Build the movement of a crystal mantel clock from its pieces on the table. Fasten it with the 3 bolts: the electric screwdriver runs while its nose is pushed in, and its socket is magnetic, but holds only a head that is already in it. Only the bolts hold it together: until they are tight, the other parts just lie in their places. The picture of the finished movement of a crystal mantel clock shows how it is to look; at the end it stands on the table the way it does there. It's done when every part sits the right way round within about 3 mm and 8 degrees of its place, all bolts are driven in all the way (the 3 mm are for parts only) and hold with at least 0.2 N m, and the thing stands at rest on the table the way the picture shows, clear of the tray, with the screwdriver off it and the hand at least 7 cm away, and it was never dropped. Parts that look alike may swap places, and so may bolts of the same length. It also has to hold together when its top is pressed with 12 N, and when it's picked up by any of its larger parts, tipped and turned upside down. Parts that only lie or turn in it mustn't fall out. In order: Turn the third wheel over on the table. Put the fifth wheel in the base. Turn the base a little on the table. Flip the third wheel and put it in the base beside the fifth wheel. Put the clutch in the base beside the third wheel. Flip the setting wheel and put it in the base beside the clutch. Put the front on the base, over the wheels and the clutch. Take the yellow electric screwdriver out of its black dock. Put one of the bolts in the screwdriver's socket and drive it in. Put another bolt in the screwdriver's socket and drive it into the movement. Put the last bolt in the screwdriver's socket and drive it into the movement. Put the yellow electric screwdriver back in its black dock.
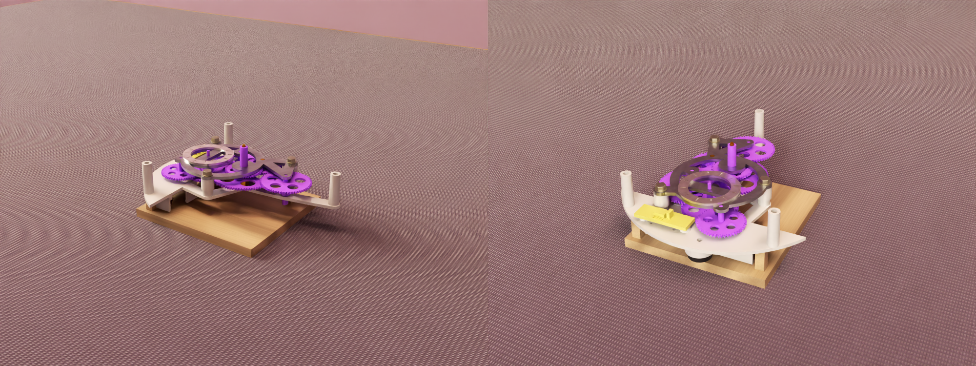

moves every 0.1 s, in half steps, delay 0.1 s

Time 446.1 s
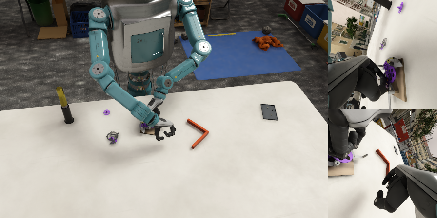C546 R513763452515594469589500545010t517529607i518565608m506543574e436707502 L496769479521587456581510557000t518461607i519448608m507456567e557712562

hold
L500502500
hold
L503502500
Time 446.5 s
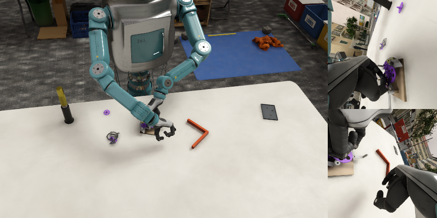C546 R513763452515594469589500545010t517529607i518565608m506543574e436707502 L496769479521587456581510557000t518461606i519448608m507456567e557712562

hold
L501502501
L500502503
L499502501
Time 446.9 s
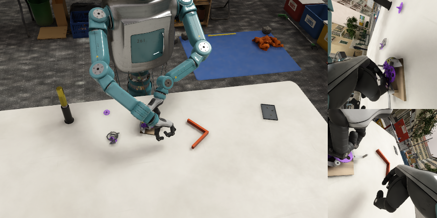C546 R513763452515594469589500545010t517529607i518565608m506543574e436707502 L496769479521587456581510557000t518461607i519448608m507456567e557712562

L497502500
hold
L499500499
hold
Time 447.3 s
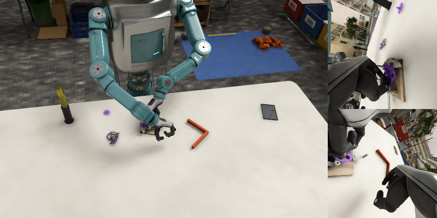C546 R513763452515594469589500545010t517529607i518565608m506543574e436707502 L496769479521587456581510557000t518460606i519448608m507456567e557713562

L500500497
hold
L501500499
L503500500
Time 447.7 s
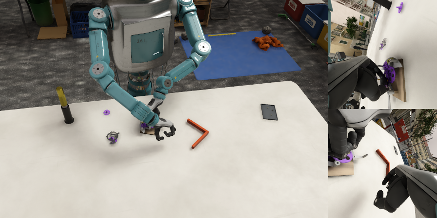C546 R513763452515594469589500545010t517529607i518565608m506543574e436707502 L496769479521587456581510557000t518460606i519448608m507456567e557712562

L504500502
L501500501
hold
L497500500
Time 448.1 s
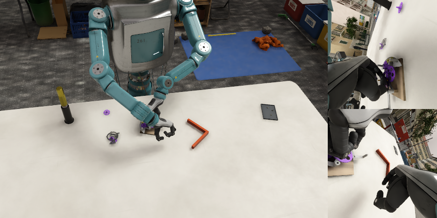C546 R513763452515594469589500545010t517529607i518565608m506543574e436707502 L496769479521587456581510557000t518460606i519448608m507456567e557712562

hold
L499500499
hold
hold
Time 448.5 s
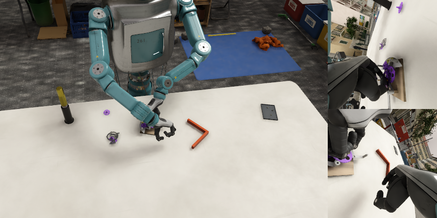C546 R513763452515594469589500545010t517529607i518565608m506543574e436707502 L496769479521587456581510557000t518460606i519448608m507456567e557712562

hold
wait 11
Lt500498498
hold
hold
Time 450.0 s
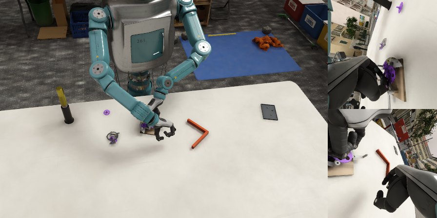C546 R513763452515594469589500545010t517529607i518565608m506543574e436707502 L496769479521587456581510557000t518460606i519448608m507456567e557712562

hold
hold
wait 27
Lt499498499
hold
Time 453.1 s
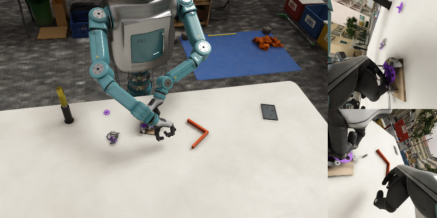C546 R513763452515594469589500545010t517529607i518565608m506543574e436707502 L496769479521587456581510557000t518460606i519448608m507456567e557712562

L500498500
L500498500499502499500t500498499
L501500501497504497500
L501502501500504497500
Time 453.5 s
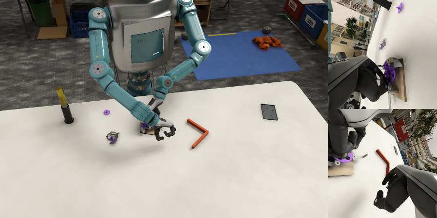C546 R513763452515594469589500545010t517529607i518565608m506543574e436707502 L496769479521587455582510556000t517460606i519448608m507456567e557712562

L500502500
L499502499
L500502500
hold
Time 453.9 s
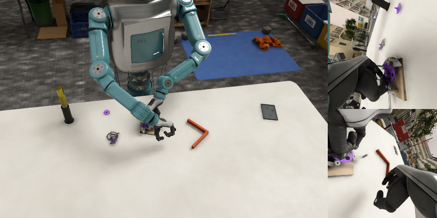C546 R513763452515594469589500545010t517529607i518565608m506543574e436707502 L496769479521587455583509556000t517460606i519448608m507456567e557712561

hold
hold
L501502501
hold
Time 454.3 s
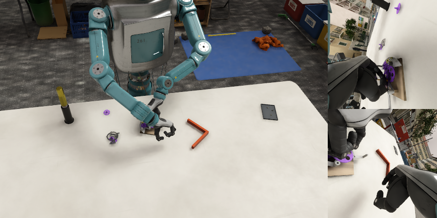C546 R513763452515594469589500545010t517529607i518565608m506543574e436707502 L496769479521587455583509556000t517460606i519448608m507456567e557712561

L500502500
L499502499
L497502497
hold
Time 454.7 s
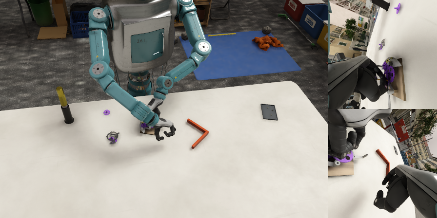C546 R513763452515594469589500545010t517529607i518565608m506543574e436707502 L496769479521587455583509556000t517460606i519448608m507456567e557712561

hold
L501500499
hold
L503502500
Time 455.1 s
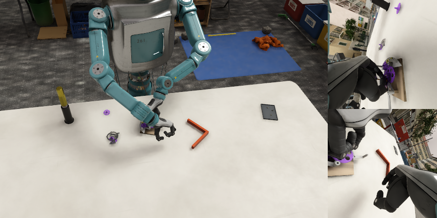C546 R513763452515594469589500545010t517529607i518565608m506543574e436707502 L496769479521587455583509556000t517460606i519448607m507457567e557712561

L504502502
hold
L501502501
L499502501
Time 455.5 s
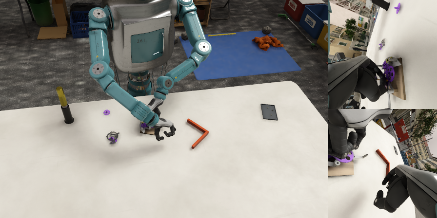C546 R513763452515594469589500545010t517529607i518565608m506543574e436707502 L496770479521587455583509556000t517460606i519448607m507457567e557712562

L497500500
hold
L499502499
hold
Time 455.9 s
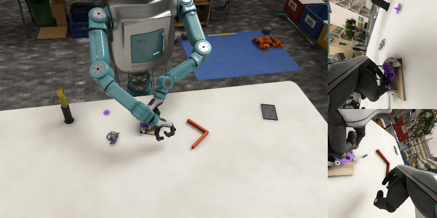C546 R513763452515594469589500545010t517529607i518565608m506543574e436707502 L496770479521587455583509556000t517460606i519448607m507457567e557712561

Lt501498500
L501502499
hold
hold
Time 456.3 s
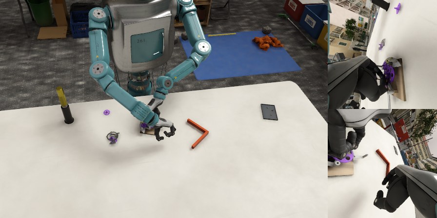C546 R513763452515594469589500545010t517529607i518565608m506543574e436707502 L496770479521587455583509556000t517460606i519448607m507457567e557712561

hold
hold
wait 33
Lt502498499
hold
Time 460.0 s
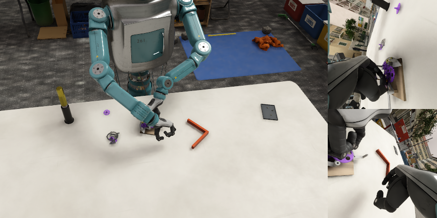C546 R513763452515594469589500545010t517529607i518565608m506543574e436707502 L496770479521587455583509556000t517460606i519448607m507457567e557712561

hold
hold
hold
hold
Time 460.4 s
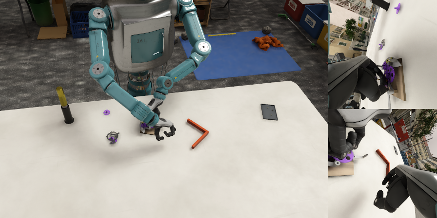C546 R513763452515594469589500545010t517529607i518565608m506543574e436707502 L496770479521587455583509556000t518460606i519448607m507457567e557712561

hold
hold
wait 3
L501498499
L501494499
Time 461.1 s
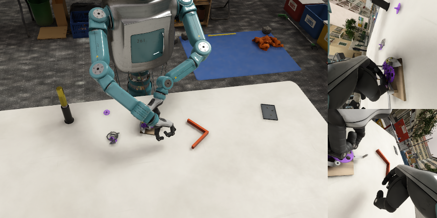C546 R513763452515594469589500545010t517529607i518565608m506543574e436707502 L496769479521587455583509556000t518460606i519449607m507457567e557712561

hold
Lt500498499
hold
hold
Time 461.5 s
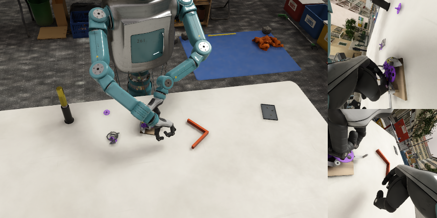C546 R513763452515594469589500545010t517529607i518565608m506543574e436707502 L496769479521587455583509556000t518460606i519449607m507457567e557712561

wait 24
Lt499498499
hold
hold
hold
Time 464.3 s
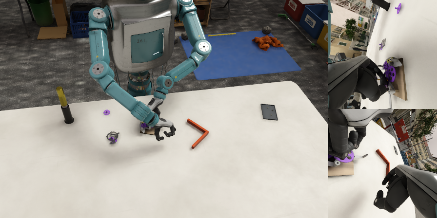C546 R513763452515594469589500545010t517529607i518565608m506543574e436707502 L496769479521587455583509556000t518460606i519449607m507457567e557712561

hold
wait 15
L500498500
L500494500
L500492500
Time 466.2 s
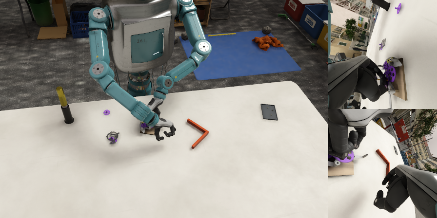C546 R513763452515594469589500545010t517529607i518565608m506543574e436707502 L496769479521587455583509556000t517460606i519449607m507457567e557711561

L500490500
hold
hold
hold
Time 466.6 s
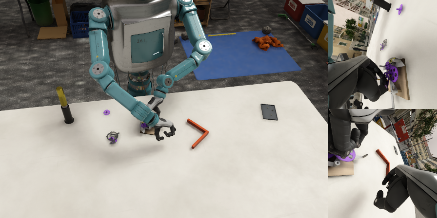C546 R513763452515594469589500545010t517529607i518565608m506543574e436707502 L496767479521587455583509556000t517460606i519449607m507457567e558711561

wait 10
Lt501498500
hold
Lt501498499
hold
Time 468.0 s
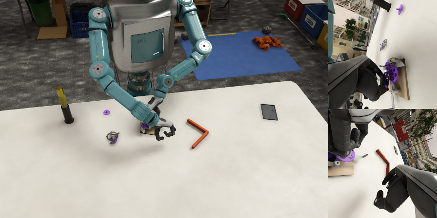C546 R513763452515594469589500545010t517529607i518565608m506543574e436707502 L496767479521587455583509556000t518460606i519449607m507457567e558711561

hold
Lt500498499
hold
hold
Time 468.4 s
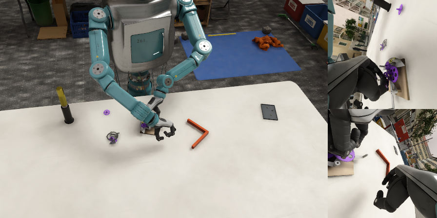C546 R513763452515594469589500545010t517529607i518565608m506543574e436707502 L496767479521587455583509556000t518460606i519449607m507457567e558711561

hold
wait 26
L500496500
L500492500
L500488500
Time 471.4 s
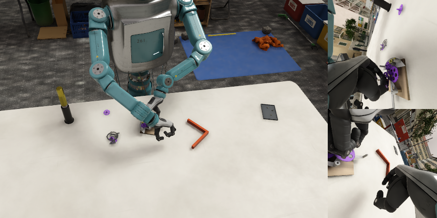C546 R513763452515594469589500545010t517529607i518565608m506543574e436707502 L496766479521587455583509556000t518460606i519449607m507457567e558710561

L500486500
L500490500
hold
hold
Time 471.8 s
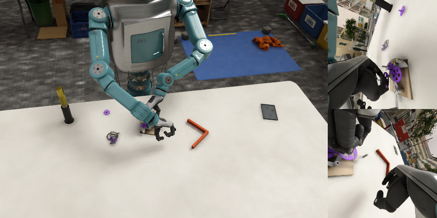C546 R513763452515594469589500545010t517529607i518565608m506543574e436707502 L496764479521587455583509556000t518460606i519449607m507457567e558709561

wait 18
Lt499498498
hold
hold
hold
hold
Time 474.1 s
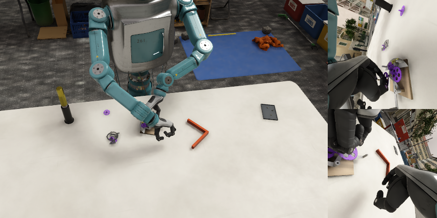C546 R513763452515594469589500545010t517529607i518565608m506543574e436707502 L496764479521587455583509556000t517460606i519449607m507457567e558709561

Lt500498499
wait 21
L500498500
L500490500t501498499
L497478503
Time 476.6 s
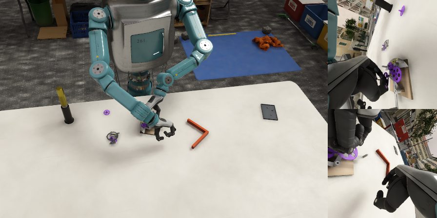C546 R513763452515594469589500545010t517529607i518565608m506543574e436707502 L496764479521587455583509556000t517460606i519449607m507457567e559709561

L481466512500500503500
L461460523501500507500
L438468537504500510500
L420484546505500514500e475512497
